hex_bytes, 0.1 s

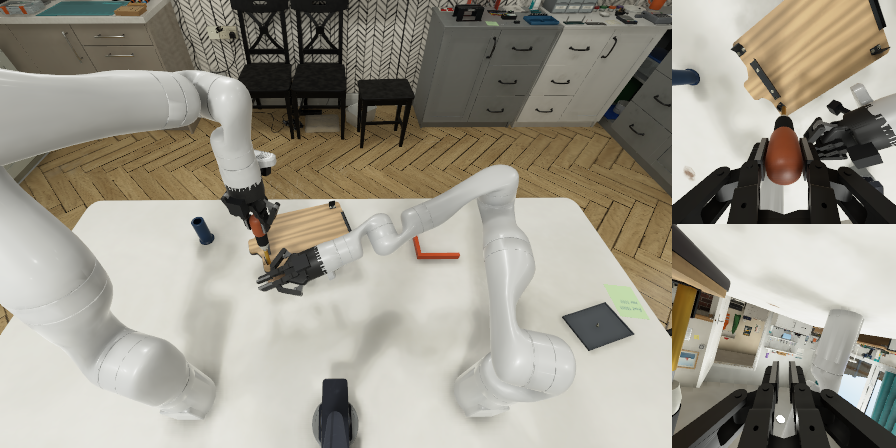R -169 677 368, -92 23 -30, 37 29 -88, 11. L -188 557 460, 0 100 0, 96 0 -29, 34. Camera 1581, 0 77 63, 100 0 0

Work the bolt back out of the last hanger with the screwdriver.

800800800800800800DF07FB7FF7F97FC7E86EBB65
